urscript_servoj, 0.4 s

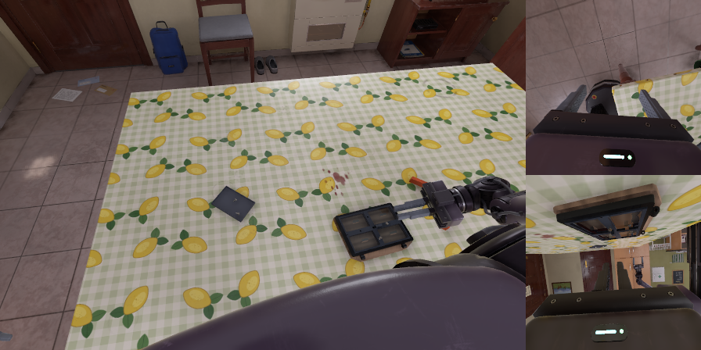R joints -8 84 -60 66 35 84 -121, 278 -471 94, 25 90 -35, -96 26 0, 13. L joints 29 111 -62 123 -54 0 -13, 263 457 132, 0 0 -100, 86 -51 1, 98. Torso joints 758. Base. Head -20 55. Camera 120 -25 698, 54 -20 -82, -34 -94 0
servoj([-0.1435, 1.4738, -1.0468, 1.1454, 0.6026, 1.4672, -2.1139]) # right
rq_move(225) # right
servoj([0.4991, 1.9396, -1.0794, 2.1547, -0.9362, -0.0075, -0.2248]) # left
rq_move(29) # left
set_torso([0.758])
set_base([0.000, 0.000, 0.0000])
set_head([-0.3505, 0.9599])

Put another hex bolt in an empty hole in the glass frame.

servoj([-0.1442, 1.4661, -1.0429, 1.1347, 0.6023, 1.4752, -2.1128]) # right
servoj([0.5001, 1.9418, -1.0789, 2.1607, -0.9369, -0.0101, -0.2210]) # left
set_base([-0.001, -0.005, -0.0090])
